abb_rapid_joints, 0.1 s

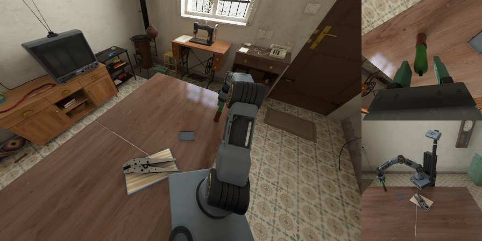R joints 23 47 70 1 62 -61, 588 -216 198, 0 0 -100, -62 78 0, 52. Torso joints 518. Base. Camera 15 156 779, 61 -8 -78, -13 -99 0
MoveAbsJ [22.5,47.1,70.3,1.1,61.8,-61.2], vmax, fine, tool0;
g_MoveTo 51.6;
Set_torso [518.3];
Set_base [0.0,0.0,0.0];

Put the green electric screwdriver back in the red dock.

MoveAbsJ [22.5,44.5,68.7,1.1,66.0,-61.3], vmax, fine, tool0;
Set_base [-0.1,0.0,0.0];
